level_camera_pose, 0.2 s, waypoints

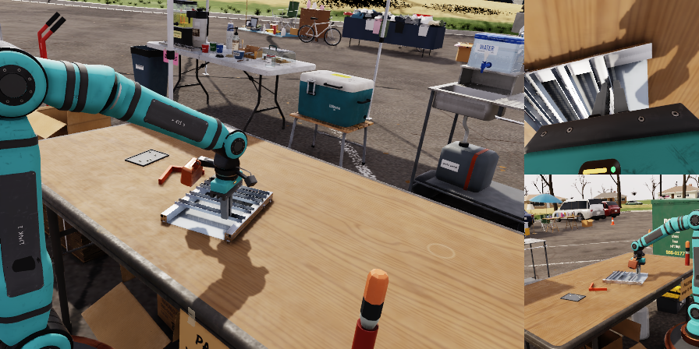R -57 614 1112, 2 100 2, -39 3 -92, 8. Base. Camera 659, 3 40 92, 100 -8 0
R486654528502600502461503408008 B500500500

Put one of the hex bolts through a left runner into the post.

R483643531502600502461503408009
